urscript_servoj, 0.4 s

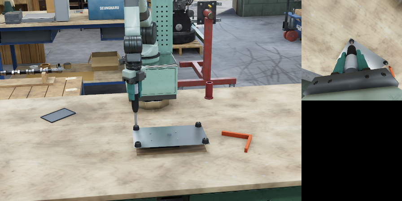R joints 19 28 10 122 -9 31 -45, 392 -107 201, -1 0 -100, -66 75 1, 31. Camera 2013 -197 838, -92 9 -38, 10 99 -2
servoj([0.3353, 0.4961, 0.1711, 2.1235, -0.1588, 0.5406, -0.7796])
rq_move(172)

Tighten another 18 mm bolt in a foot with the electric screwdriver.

servoj([0.3343, 0.5027, 0.1691, 2.1296, -0.1610, 0.5230, -0.7780])
rq_move(255)
